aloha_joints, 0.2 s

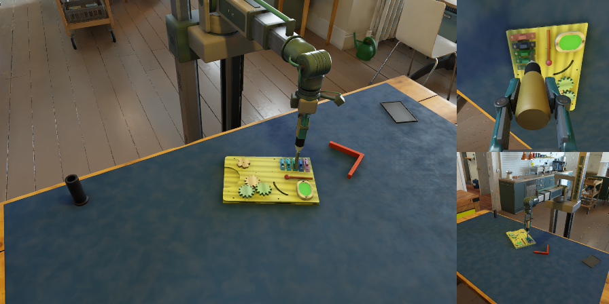R joints 2 90 78 78 -1 -89 119, 666 -21 193, 1 -1 -100, 86 -51 1, 34. Torso joints 694. Base. Camera 1320 -602 872, -66 33 -67, 45 90 0
[0.029, 1.566, 0.078, 0.078, -0.011, -1.561, 2.077, 0.36, 0.694, 0.000, 0.000, 0.000]

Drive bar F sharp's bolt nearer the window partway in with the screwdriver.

[0.029, 1.560, 0.078, 0.078, -0.011, -1.554, 2.034, 0.25, 0.693, 0.000, 0.000, 0.000]
